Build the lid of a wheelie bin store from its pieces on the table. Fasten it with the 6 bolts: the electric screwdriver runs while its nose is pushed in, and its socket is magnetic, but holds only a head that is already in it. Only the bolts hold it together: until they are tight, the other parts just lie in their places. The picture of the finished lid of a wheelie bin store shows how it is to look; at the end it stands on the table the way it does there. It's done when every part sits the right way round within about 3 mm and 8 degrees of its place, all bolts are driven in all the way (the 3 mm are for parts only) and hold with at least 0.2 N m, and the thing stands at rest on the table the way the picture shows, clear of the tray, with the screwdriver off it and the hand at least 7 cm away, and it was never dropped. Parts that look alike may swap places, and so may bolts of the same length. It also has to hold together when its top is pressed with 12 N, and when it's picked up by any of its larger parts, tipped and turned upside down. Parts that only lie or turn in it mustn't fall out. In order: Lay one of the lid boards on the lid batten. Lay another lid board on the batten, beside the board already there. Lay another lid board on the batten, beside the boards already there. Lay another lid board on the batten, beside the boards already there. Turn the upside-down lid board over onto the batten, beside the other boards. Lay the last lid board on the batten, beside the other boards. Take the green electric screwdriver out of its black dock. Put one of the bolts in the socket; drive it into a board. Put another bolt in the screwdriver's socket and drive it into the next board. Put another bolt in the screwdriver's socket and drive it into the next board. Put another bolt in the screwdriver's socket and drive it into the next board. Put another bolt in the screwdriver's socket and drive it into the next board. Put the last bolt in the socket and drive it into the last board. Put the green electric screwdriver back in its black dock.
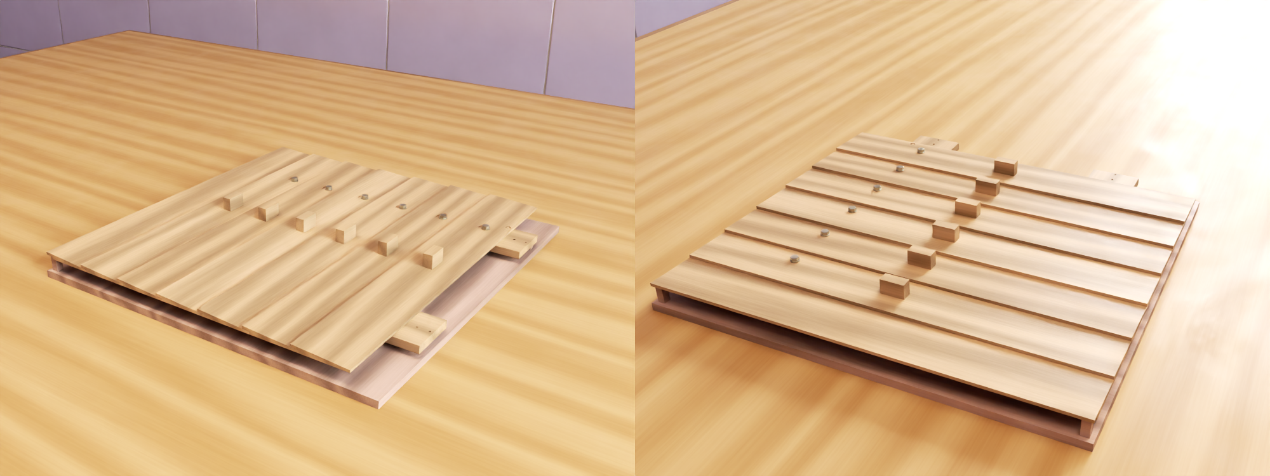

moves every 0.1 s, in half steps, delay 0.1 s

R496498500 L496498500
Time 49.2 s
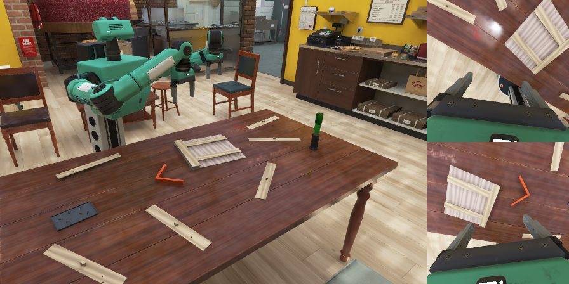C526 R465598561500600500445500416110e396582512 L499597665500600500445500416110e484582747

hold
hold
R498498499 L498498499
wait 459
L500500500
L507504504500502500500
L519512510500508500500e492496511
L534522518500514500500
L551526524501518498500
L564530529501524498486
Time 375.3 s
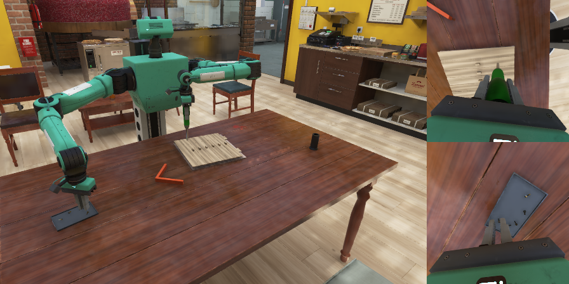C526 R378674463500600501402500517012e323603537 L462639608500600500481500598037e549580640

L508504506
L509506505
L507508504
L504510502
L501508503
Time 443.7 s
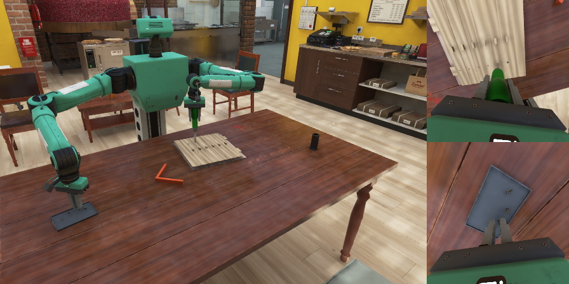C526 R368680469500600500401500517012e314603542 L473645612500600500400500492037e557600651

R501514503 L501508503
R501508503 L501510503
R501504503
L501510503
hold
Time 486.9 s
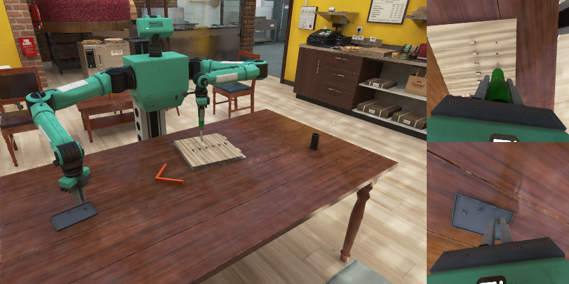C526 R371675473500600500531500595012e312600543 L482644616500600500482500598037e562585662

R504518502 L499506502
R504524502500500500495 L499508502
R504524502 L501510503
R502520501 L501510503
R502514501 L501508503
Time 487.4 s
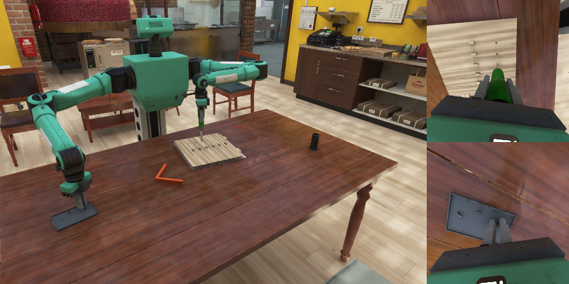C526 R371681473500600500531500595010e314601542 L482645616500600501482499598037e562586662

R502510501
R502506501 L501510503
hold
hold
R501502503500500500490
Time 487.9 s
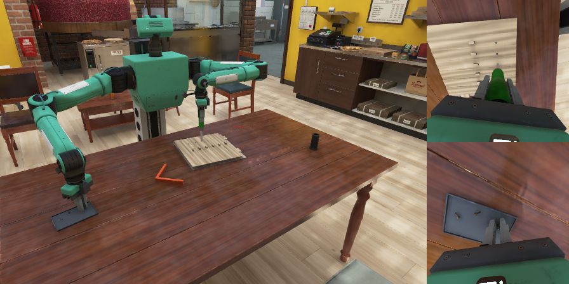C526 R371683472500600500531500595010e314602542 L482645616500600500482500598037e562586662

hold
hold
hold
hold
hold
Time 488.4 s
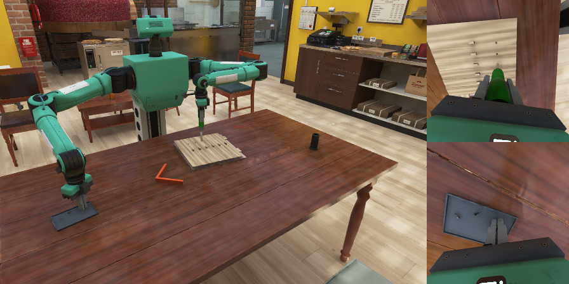C526 R371683473500600500531500595002e314602542 L482646616500600500482500598037e562586662

hold
L501508503
hold
hold
hold
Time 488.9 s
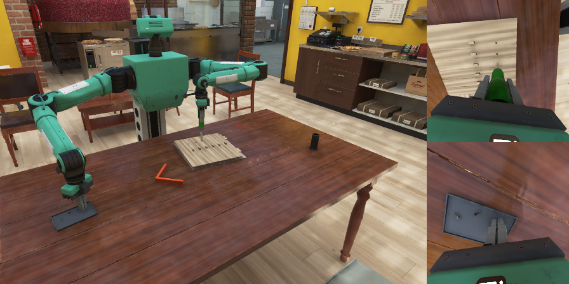C526 R371683473500600500531500595002e314602542 L482646616500600500482500598037e562586662

L502508501
hold
hold
hold
L501508503
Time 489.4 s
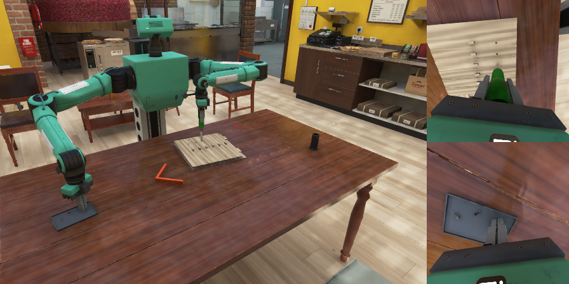C526 R371683473500600500531500595002e314602542 L482646616500600500482499598037e562586662

hold
L501508503
L501508503
hold
L501508503
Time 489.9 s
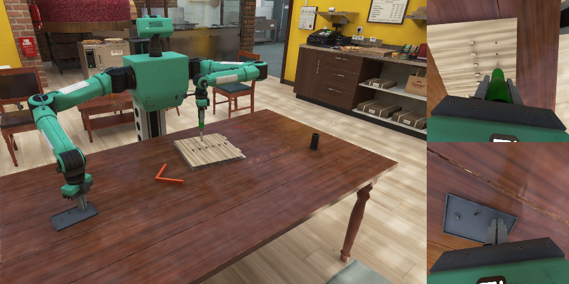C526 R371683473500600500531500595002e314602542 L482646616500600500482500598037e562587662

hold
hold
hold
hold
hold
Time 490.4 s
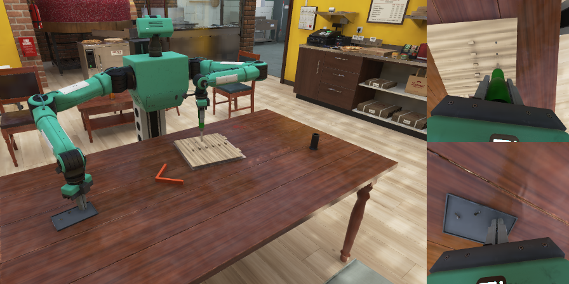C526 R371683473500600500531500595002e314602542 L482646616500600500481500598037e562587663

hold
hold
hold
hold
hold
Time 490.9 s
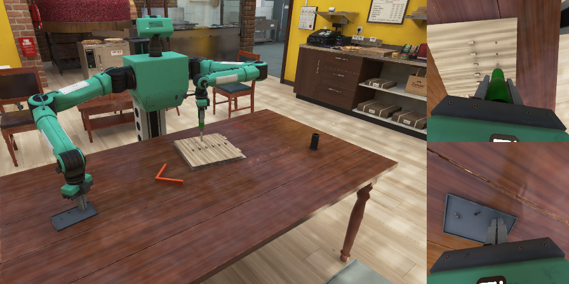C526 R371683473500600500531500595002e314602542 L482646616500600500482500598037e562587662

hold
hold
hold
hold
hold
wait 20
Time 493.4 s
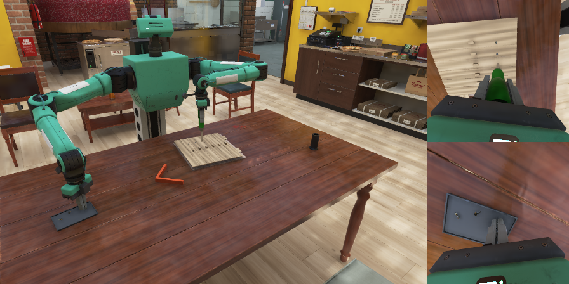C526 R371683473500600500531500595002e314602542 L482646616500600500482500598037e562587662

hold
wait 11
R501498503 L501504503
R501494503 L501498503
R503484506 L501494503500498500500
R510472512500498500500 L500496504500494500500
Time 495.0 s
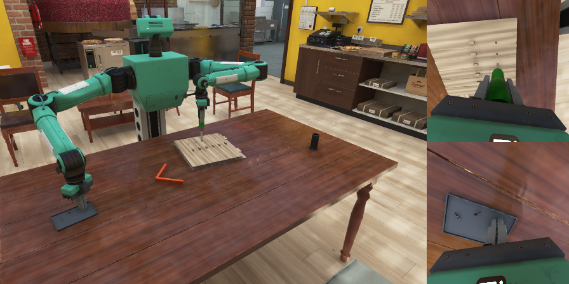C526 R371682473500600500531500595002e313602542 L482645616500600501481499598037e562586663

R519466524503496499500 L500494504498492499500
R528468537505492496500 L501488503
R537474549509484487500 L500476500
R547480561515476481500 L498462499
R558486571519466472500 L492460494
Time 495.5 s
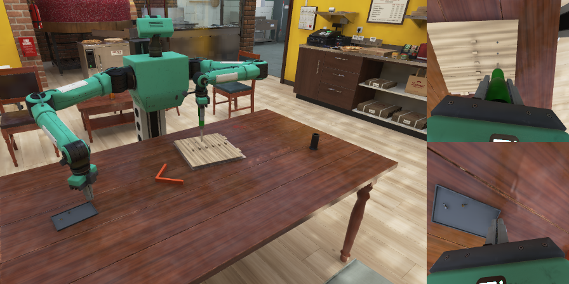C526 R379675483508599507519492598002e311600544 L482641616500600500478500597037e562584662

R566490580523458465500 L486466484
R573492586524450454500 L476474472498500504500
R576494587523448447500e502512501 L468482458495500504500
R578494588519448442500 L459488445492500507500
R576494587516452439500 L451492434489502512500
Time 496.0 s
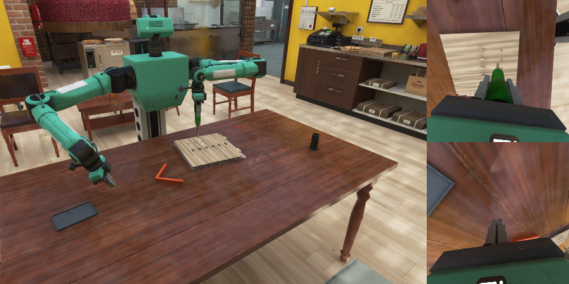C526 R397673505536586536470475592002e310603545 L475635606497600497478502597037e558581653

R573496584512456439500 L447496429485502515500
R571496580509462439500 L445496424482502518500e477518458
R564494572506470446500 L443496423481502519500
R553492562504478457500 L445496424480500521500
R541492551503484468500 L443498423478500520500
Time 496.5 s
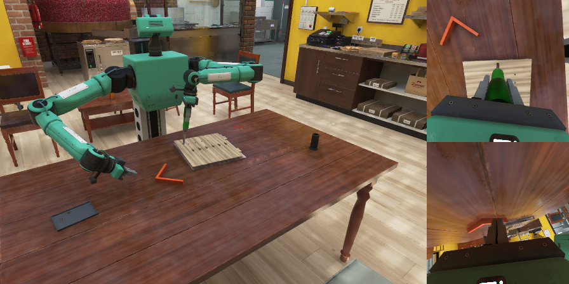C526 R414672524557559557434491575002e311610545 L461635586482597483478513597037e551586642

R533492540501488476500 L442500422477502522500e475532466
R524494531501492485500e507508495 L442498422477502522500
R515496519500496491500 L445496424478502520500
R509494509 L448494427479502518500
R503500506501500498500 L451500434482500518500
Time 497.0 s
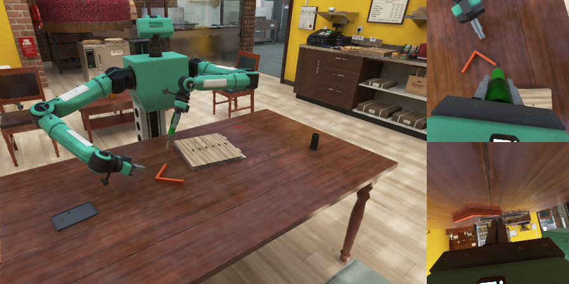C526 R419671530561551561429500571002e312612545 L447636565466588466476527593037e545594633

L456498438485500515500
L460494443487500511500
L466492453489500508500
L471494465492500507500
L481496476495500506500
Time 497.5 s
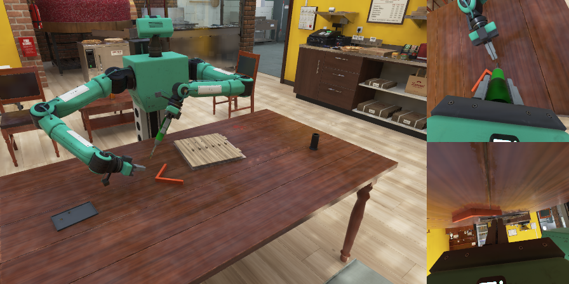C526 R419671530561550561429500571002e312612545 L437636550458581458473533590037e537600625

L488496485
L497496494497500501500
L498496499
hold
L501496503499500502500
hold
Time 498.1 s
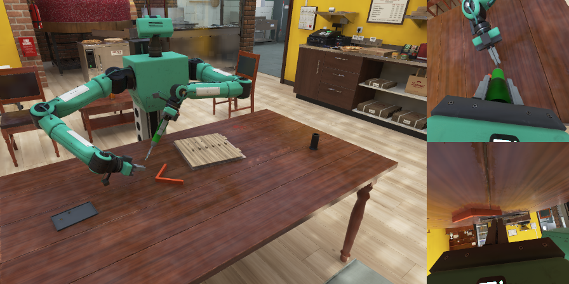C526 R419671530561550561429500571002e312612545 L436636548457579457473534590037e536601624

hold
L500496504
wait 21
L502508501
L504520497
L500524496
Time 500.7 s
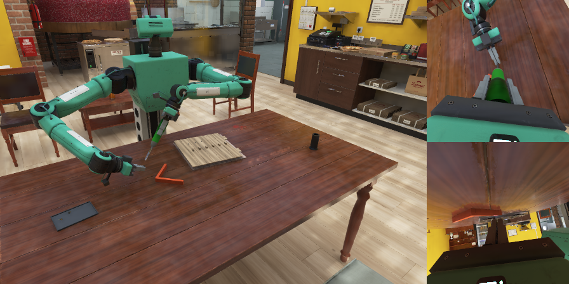C526 R419671530561550561429500571002e312612545 L436637548457579457473534590037e536602624

L496516495
L493510496
L495506497
R498496504 L496504498
L498500499
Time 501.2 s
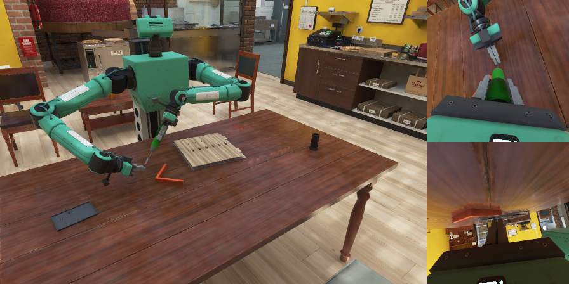C526 R419671530561550561429500571002e312612545 L435642546457579457473534590037e534604623

L498500499
R503494504
R503494504496500503500 L498498499502496501500e496496495
R504492502492500507500 L498498499504490505500
R500492500485498515500 L498496499509480509500
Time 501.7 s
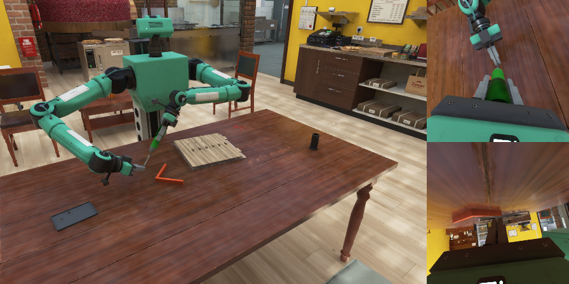C526 R419672530560552560430500571002e312611545 L434642545456579457471533590037e534604623

R499492502479498523500 L499498502515470515500
R499492502475498525500 L501498503524454524500
R498492499477500522500 L502500501531440532500
R498494499483500516500 L502500501537430537500e493528501
R500496500489500512500 L502500501542424540500
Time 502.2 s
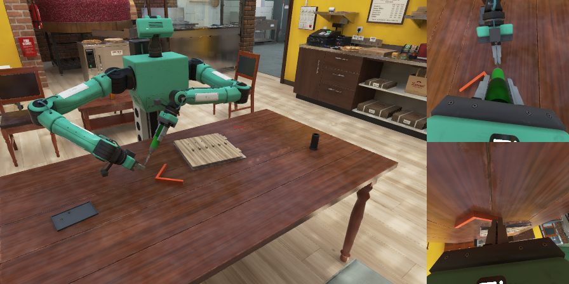C526 R419671529548573549429500570002e312607544 L434642545456579456435506576037e533610623

L502500501546420542500
L502502501544420541500
L501500503540430537500
L501500503531444527500
L501500503518466516500e494510499
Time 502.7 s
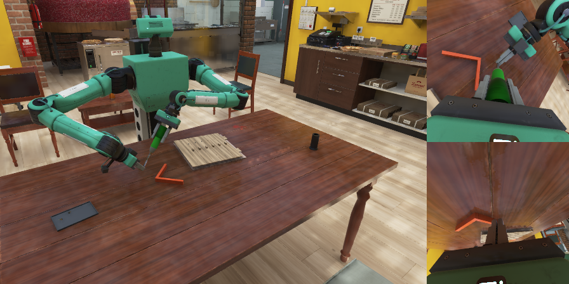C526 R419671529545577546429499570001e312606543 L434642545456579456410458514037e531618624

hold
hold
hold
hold
hold
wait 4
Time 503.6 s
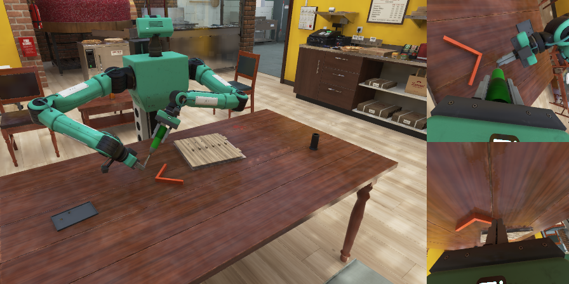C526 R419671529545577546429499570001e312606543 L434642545457579456412453504037e531618624

hold
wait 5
R500496504498500499515
R500496504498500499511
hold
R499498502
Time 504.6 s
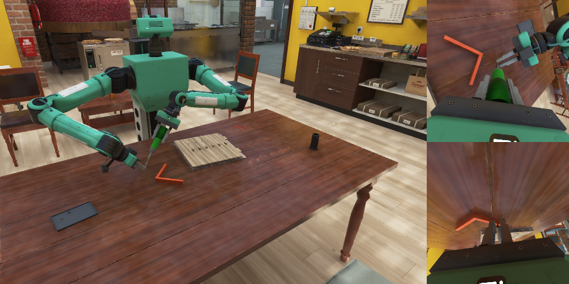C526 R419670529545577546429500570012e312606544 L434643545457579456411454503037e531618624

R497498501 L501492503
R496494498 L503490506
R492490494 L508484511
R483486484499500502500 L515480519500500500500
R471488473499500506500 L524478528503500499500
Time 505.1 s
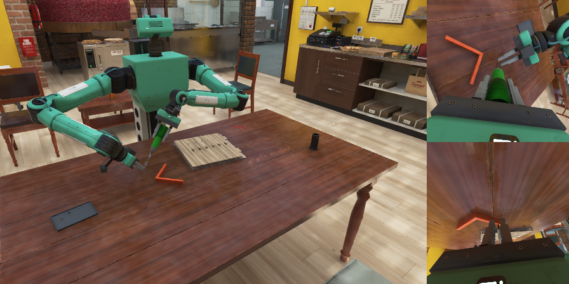C526 R417669527545577546429500570012e311605544 L436641546457579457411454503037e532617625

R459492458495502509500 L533482540505500496500
R449498446494504511500 L546488551506500492500
R443502436492506516500 L551490565509500491500
R438504429488508519500 L559492576511500488500e548474539
R431504425486510522500e498486499 L563494583515500485500
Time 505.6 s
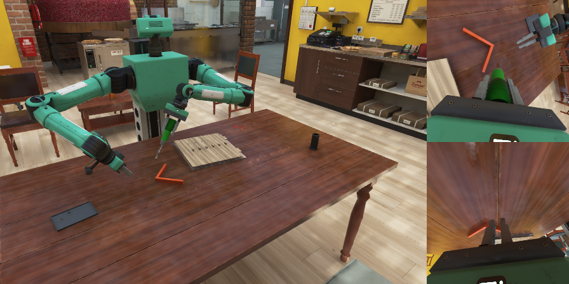C526 R404669512538584539432497573012e310604545 L447638561463585462408460500037e542613633

R425502424485512524500 L565492584518500482500
R424500422483512525500 L567488587519500481500
R423502419483512525500 L569484588519500481500
R424500417483512525500 L570486591520500479500
R426500418483512525500 L569488588520500479500
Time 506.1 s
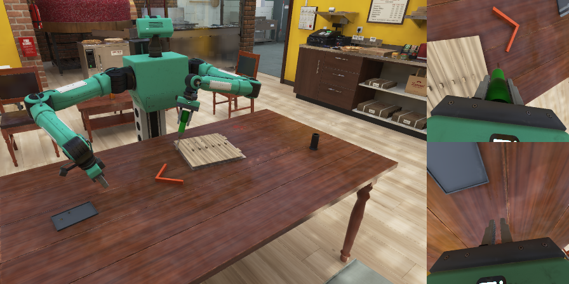C526 R384670490522595523441494581012e309601545 L464636583478595478403476494037e552604644

R429500424481512524500 L568488585519500481500
R432500428482512522500 L565488582518500482500e533468549
R434502432484512518500e515494490 L562490580516502483500
R438504433485510515500 L559494576515500485500
R444502439486506513500 L557500568513500489500
